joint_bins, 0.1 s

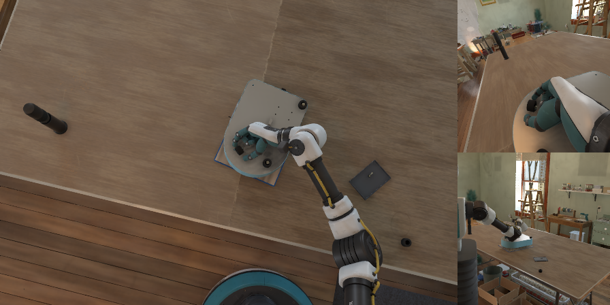R joints 27 47 67 89 -63 1, 553 -445 105, 12 73 -68, 99 -17 -1, 22, tips 15 20 124, 15 73 125, 6 43 74, -10 41 66, -21 39 59. Torso joints 319. Base. Camera 421 -250 1259, 13 -14 -98, -73 -69 0

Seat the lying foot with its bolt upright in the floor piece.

130 127 125 127 127 126 61 128 128 128 128 128 128 128 128 128 128 128 128 128 128 128 128 128 128 128
